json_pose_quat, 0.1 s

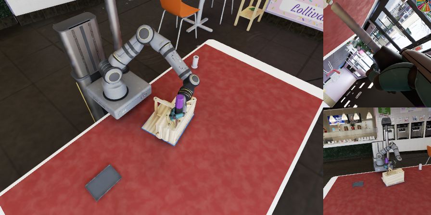R 468 -12 272, -35 -93 -8, 94 -34 -6, 0, tips 30 55 86, 16 29 61, 4 28 60. Base. Camera 761 -390 946, -40 46 -79, 74 67 1
{"arm": {"position": [0.468, -0.012, 0.272], "rotation": [0.371, 0.590, 0.437, -0.569], "gripper": 0.000, "thumb": [0.030, 0.055, 0.086], "index": [0.016, 0.029, 0.061], "middle": [0.004, 0.028, 0.060]}, "base": [0.000, 0.000, 0.000]}

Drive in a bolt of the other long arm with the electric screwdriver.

{"arm": {"position": [0.468, -0.012, 0.270], "rotation": [0.370, 0.592, 0.439, -0.567], "thumb": [0.028, 0.060, 0.082], "index": [0.018, 0.037, 0.043], "middle": [0.005, 0.038, 0.048]}}
